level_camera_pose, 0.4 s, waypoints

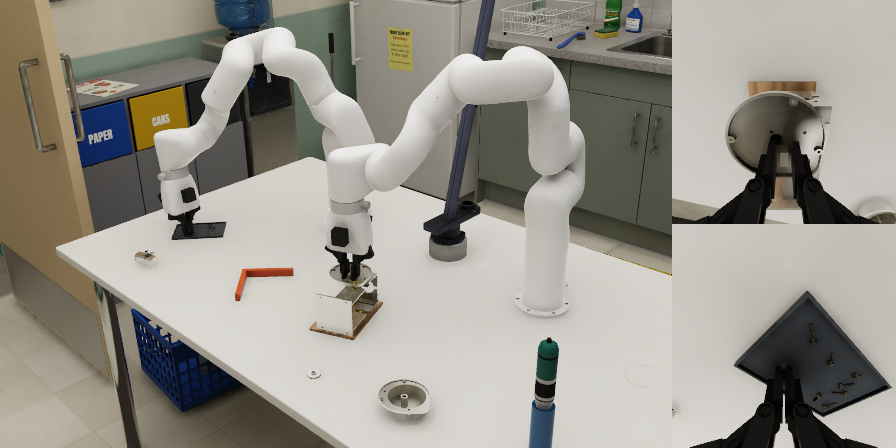R -471 924 2015, 11 99 -11, 70 0 71, 2. L -6 834 1555, 0 100 0, 90 0 -44, 16. Camera 953, -2 42 91, 100 5 0
R382731754511599489570500571002 L498709639500600500590500456016

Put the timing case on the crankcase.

R383729753511599488569501573000 L499707638500600500590500456016
